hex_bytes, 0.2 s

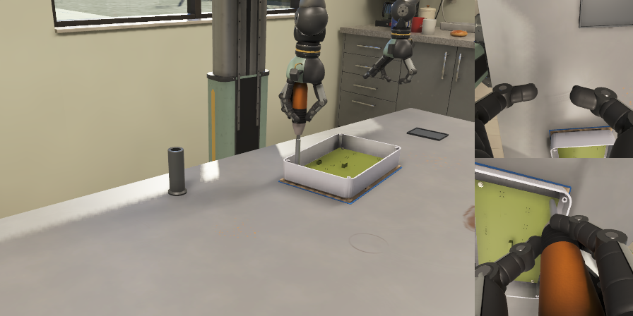R 163 330 1186, -4 100 3, -93 -5 37, 29, tips 0 -19 144, 23 6 146, 0 28 145, -23 5 146. L 529 340 1620, 0 100 0, 65 0 -76, 30, tips 0 24 129, 23 -103 129, 0 -23 131, -23 -101 130. Base. Camera 514, 0 35 94, 100 -1 0

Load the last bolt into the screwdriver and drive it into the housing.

8347FE801800800800E23800800800800800800800800800800800800800800800800800800C2A800800800800800800800800800800800800800800800
